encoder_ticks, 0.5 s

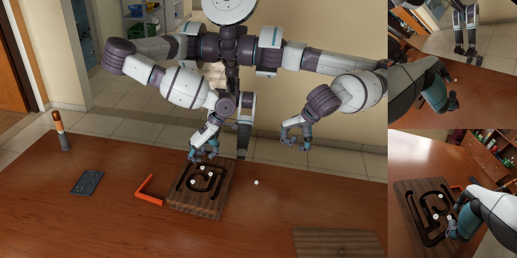R joints 134 20 -113 122 -99 96 -22, 572 3 142, -6 11 -99, 52 -84 -12, 15, tips 24 33 133, 25 83 136, 9 54 93. L joints 117 76 -82 119 -63 88 96, 531 345 233, 17 12 -98, 57 79 20, 15, tips 24 -33 133, 26 -83 135, 9 -54 92. Torso joints 399. Base. Camera 1539 244 971, -79 -23 -56, -27 96 -2
3578,2278,764,3431,919,3135,1797,15,24,33,133,25,83,136,9,54,93,3382,2915,1112,3399,1327,3052,3137,15,24,-33,133,26,-83,135,9,-54,92,399,0,0,2048

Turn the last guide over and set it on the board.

3467,2454,897,3417,972,2799,1574,16,24,33,133,25,84,136,9,54,93,3385,2820,1053,3479,1206,3164,2840,16,24,-33,133,26,-83,135,9,-54,92,396,0,0,2048
